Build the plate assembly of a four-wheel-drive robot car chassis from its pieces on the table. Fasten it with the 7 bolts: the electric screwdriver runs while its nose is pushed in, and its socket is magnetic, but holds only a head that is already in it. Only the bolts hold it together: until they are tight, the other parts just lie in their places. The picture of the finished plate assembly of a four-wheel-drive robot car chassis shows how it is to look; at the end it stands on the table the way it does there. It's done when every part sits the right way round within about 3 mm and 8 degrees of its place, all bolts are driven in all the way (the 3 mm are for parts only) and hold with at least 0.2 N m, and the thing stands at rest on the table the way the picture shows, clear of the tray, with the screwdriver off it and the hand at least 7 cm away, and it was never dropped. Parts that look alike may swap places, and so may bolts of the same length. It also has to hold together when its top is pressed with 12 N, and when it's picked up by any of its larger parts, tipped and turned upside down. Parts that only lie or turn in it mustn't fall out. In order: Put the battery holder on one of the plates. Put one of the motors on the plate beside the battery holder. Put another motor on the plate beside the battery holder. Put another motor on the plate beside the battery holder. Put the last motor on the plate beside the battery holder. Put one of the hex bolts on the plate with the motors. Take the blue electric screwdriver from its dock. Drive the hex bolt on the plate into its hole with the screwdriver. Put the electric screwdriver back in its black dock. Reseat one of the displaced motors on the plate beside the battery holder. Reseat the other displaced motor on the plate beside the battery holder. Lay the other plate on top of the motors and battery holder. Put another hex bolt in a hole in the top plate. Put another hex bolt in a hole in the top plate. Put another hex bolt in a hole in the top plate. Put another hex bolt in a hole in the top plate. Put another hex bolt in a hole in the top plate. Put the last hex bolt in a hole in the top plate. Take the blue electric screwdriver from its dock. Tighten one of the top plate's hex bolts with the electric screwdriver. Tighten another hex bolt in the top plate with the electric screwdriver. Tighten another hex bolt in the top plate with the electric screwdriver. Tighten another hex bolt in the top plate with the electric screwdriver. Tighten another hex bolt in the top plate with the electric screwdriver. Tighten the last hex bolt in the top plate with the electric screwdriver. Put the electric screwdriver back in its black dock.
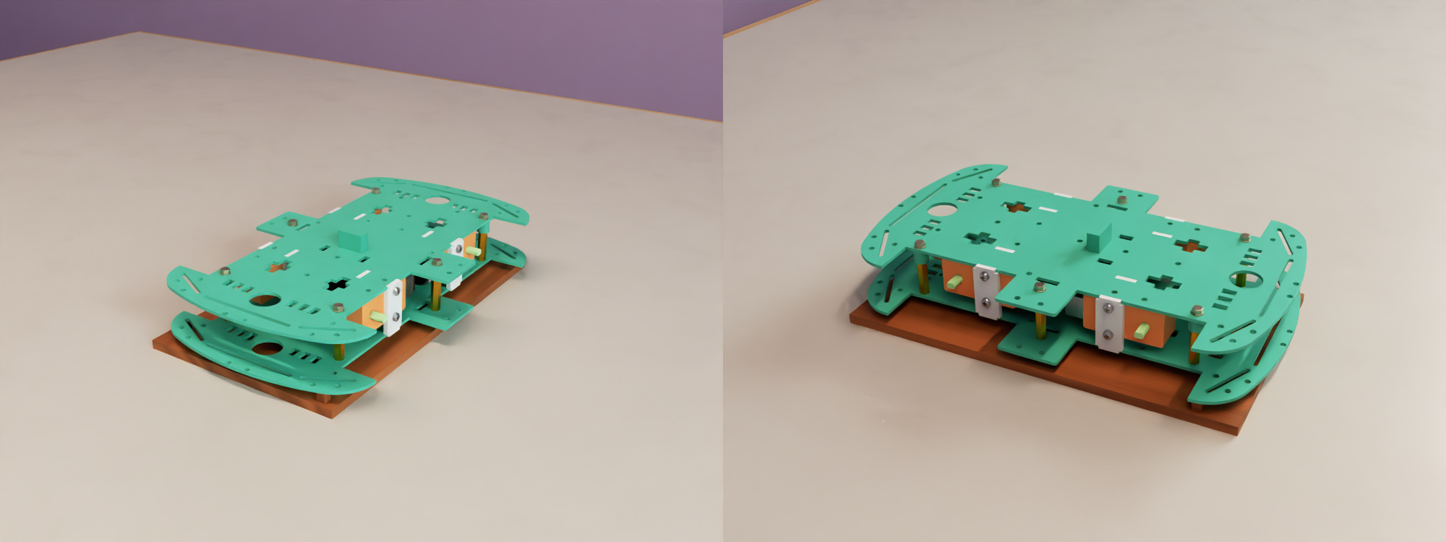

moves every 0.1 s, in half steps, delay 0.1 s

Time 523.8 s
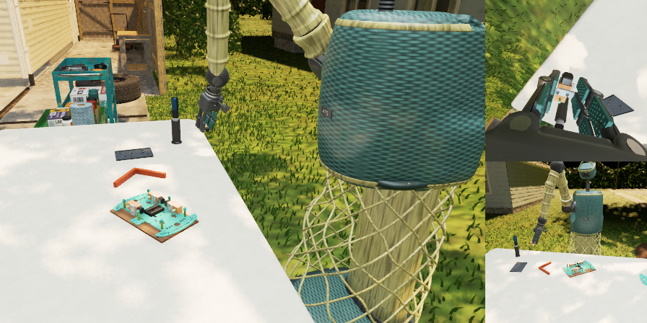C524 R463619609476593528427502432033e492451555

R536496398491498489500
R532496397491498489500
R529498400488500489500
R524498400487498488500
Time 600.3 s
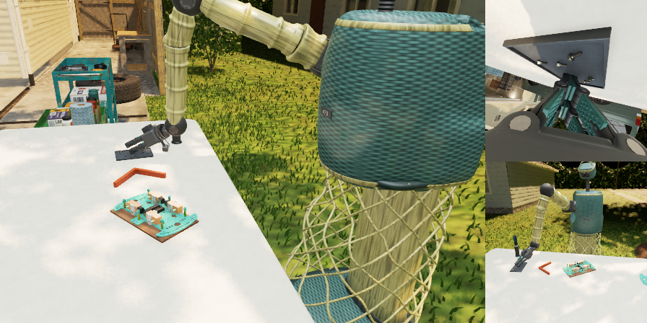C524 R386643603415550517480500402000e456498566

hold
hold
R500500500
hold
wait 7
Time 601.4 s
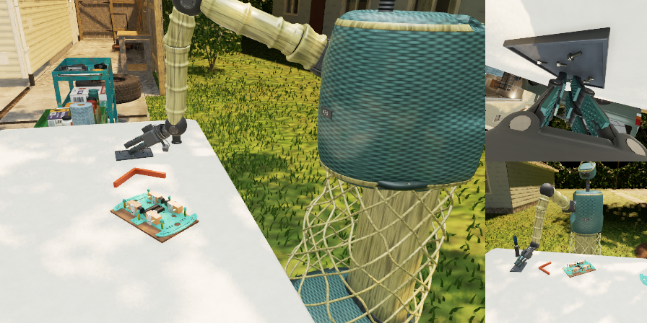C524 R386643603415550517480500402011e456498566

hold
hold
hold
hold
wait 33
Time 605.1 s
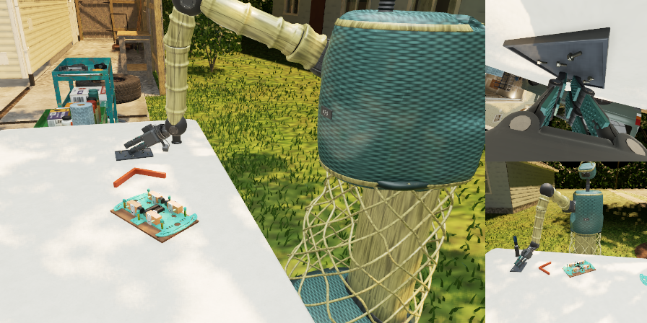C524 R386643603415550517480500402011e456498566

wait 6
R500496500
R500490500
R503474500
R507456498
R517446496
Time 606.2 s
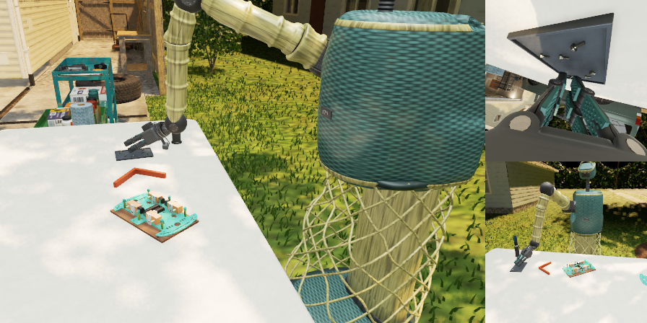C524 R387638603415550517480500402011e458494566

R527446495
R528462493
R525486493
R518504495
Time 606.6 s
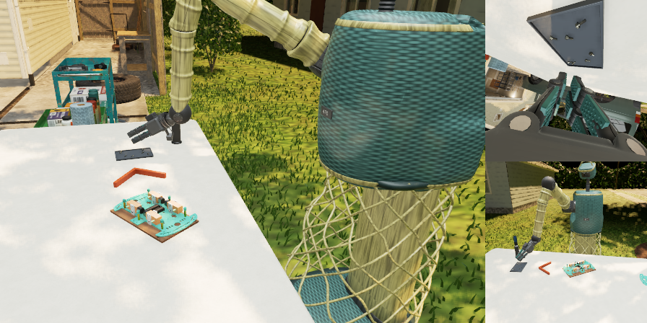C524 R392630601415550517480500402011e462485565

R510514498
R503510500
hold
hold
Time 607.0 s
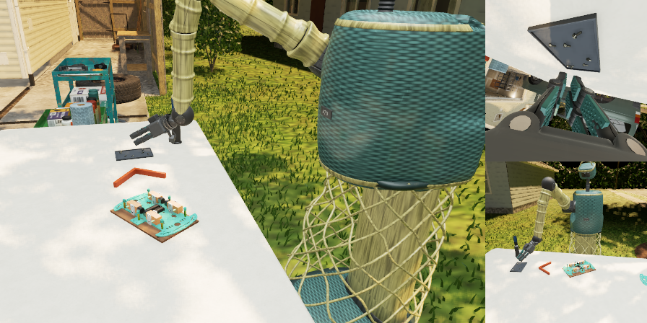C524 R394632601415550517480500402011e461487565

hold
hold
hold
hold
hold
hold
hold
hold
R501500499
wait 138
R500494492501496499500
R498488482503494494500
R496476469507490490500
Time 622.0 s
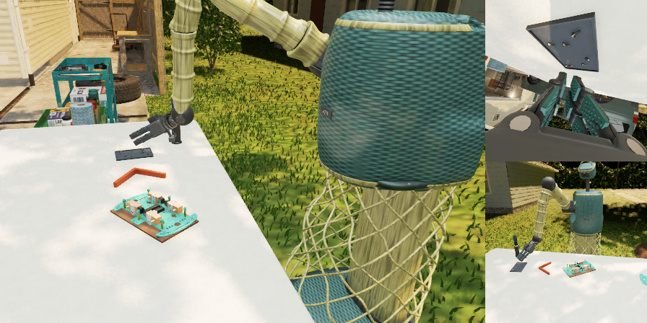C524 R393631600415551516483501402011e462485564

R497466456509486484500
R496460451510482480500
R493458448512478478500
R491462454513476477500
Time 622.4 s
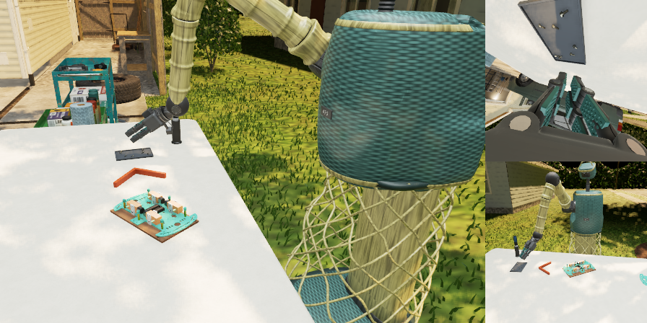C524 R392623590421561509496511401011e470475558

R491470459512476478500
R493476466512474478500
R493480472510474480500
R492484476508472480500
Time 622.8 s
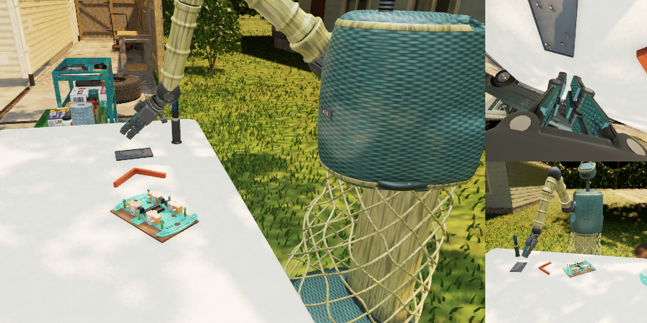C524 R390617582431572502517519403011e476466560

R493490480508470480500
R492492488506470481500
R492496490506470481500
R493498493505468483500
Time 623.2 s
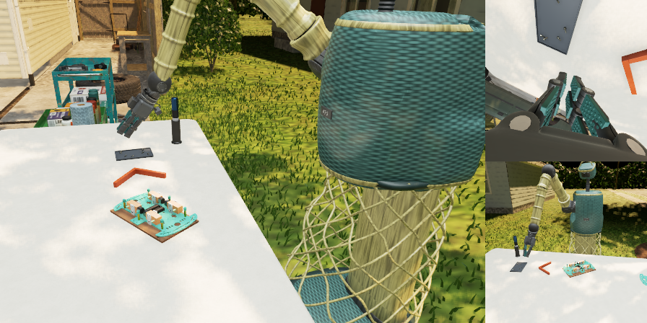C524 R389616579443581492540520411011e477462579

R491500498504468484500
R490502505502468486500
R491504510502470486500
R492506515501470487500e509560665
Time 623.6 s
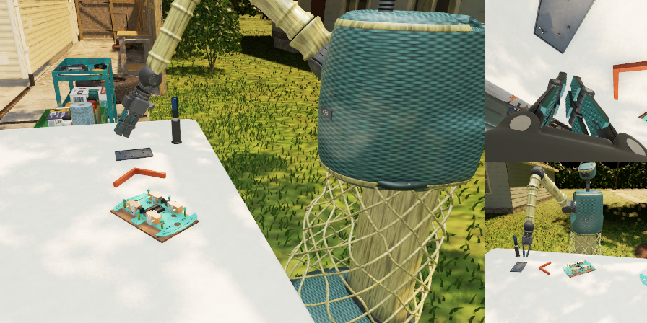C524 R387617579455588483562517423011e478467610

R491508516499468489500e510574658
R491512522497468489500e509584644
R491516527497466489500
R493518531495466490500
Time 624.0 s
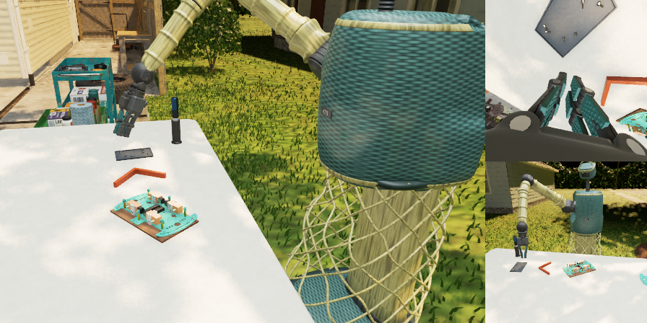C524 R385619584468591473580510440011e480484641

R493522537495468490500
R492526544494468492500
R492534550493468493500
R494536548494474495500
